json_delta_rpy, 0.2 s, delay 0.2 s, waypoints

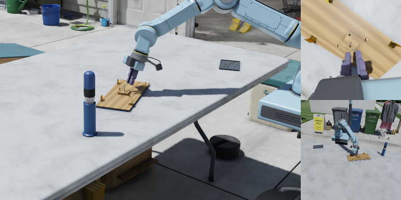R 624 431 56, 13 31 -94, 93 -38 0, 11. Base. Camera -480 1796 680, 55 -75 -37, -79 -61 4

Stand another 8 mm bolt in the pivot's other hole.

{"arm": {"position": {"x": -3.6, "y": -23.8, "z": 27.2}}, "base": {"forward": 0.0, "left": -0.2, "turn_left": 0.0}}
